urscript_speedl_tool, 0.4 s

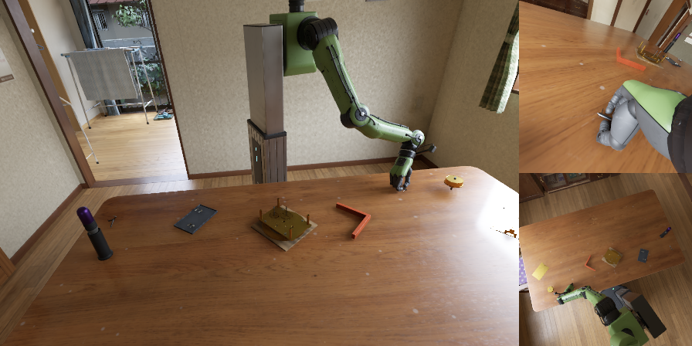R 570 685 960, 13 98 -17, -81 0 -59, 7, tips 18 31 106, 18 63 107, 6 43 74, -10 40 66. Base. Camera 1440, -3 51 86, 100 6 0

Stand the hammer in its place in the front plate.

speedl(in_tool([-0.001, 0.002, 0.004, 0.00, 0.00, 0.00]), a=5)
rq_move(254)
set_thumb([0.001, 0.016, -0.005])
set_index([0.003, -0.015, -0.005])
set_middle([0.000, 0.000, -0.006])
set_ring([0.000, 0.000, -0.008])
set_base([0.000, 0.000, 0.000])
